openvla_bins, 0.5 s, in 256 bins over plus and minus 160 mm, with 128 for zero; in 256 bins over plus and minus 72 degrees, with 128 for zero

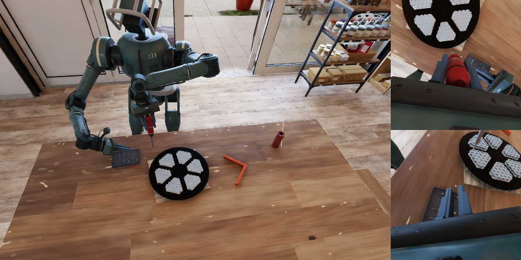R -351 101 1083, 80 23 55, 47 34 -82, 10. L -207 -18 949, 8 80 59, -88 34 -34, 30. Base. Camera 983, 4 -66 -75

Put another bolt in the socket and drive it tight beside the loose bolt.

108 133 138 87 80 122 23 180 145 153 126 145 147 0 128 128 128
